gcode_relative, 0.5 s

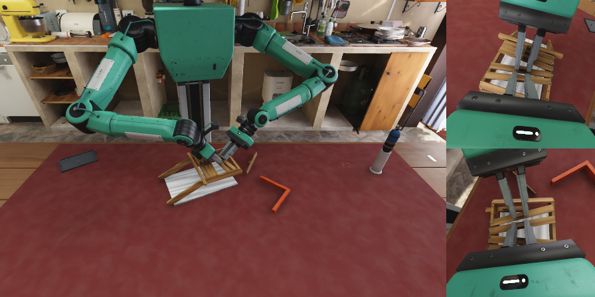R 473 0 100, -20 56 -81, 94 33 0, 17. L 462 36 100, 29 -75 -59, -93 -36 0, 16. Base. Camera 1194 -165 700, -77 21 -60, 25 97 1

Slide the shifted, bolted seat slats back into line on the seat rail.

T1 G91 G1 X2.4 Y-7.9 Z-0.4 A0.1 B-0.2 C-2.3 S8.6
T2 G91 G1 X0.0 Y0.0 Z0.0 A0.0 B0.0 C0.0 S0.0
